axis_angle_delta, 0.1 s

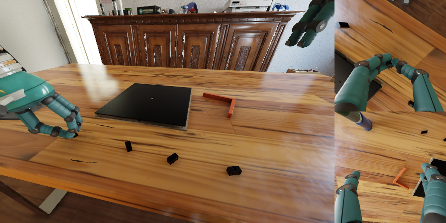R 420 -327 998, 0 0 -100, 0 100 0, 126, tips 0 -75 146, 12 74 147, -12 74 147. L 431 224 799, 8 -28 -96, -20 94 -29, 1, tips 0 11 145, 12 -4 145, -12 -11 147. Base. Camera 193 -6 1001, 84 -6 -54, -7 -100 0

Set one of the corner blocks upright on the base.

right position: 0.0 0.0 0.0; index: 0.0 0.0 0.0; middle: 0.0 0.0 0.0
left position: 0.1 0.1 0.1; rotation: -0.61 0.53 0.59 18.6; gripper: 0.0; thumb: 0.0 -0.5 -0.2; index: 0.0 0.0 0.0; middle: 0.0 0.7 -0.3
base: 0.0 0.0 0.0
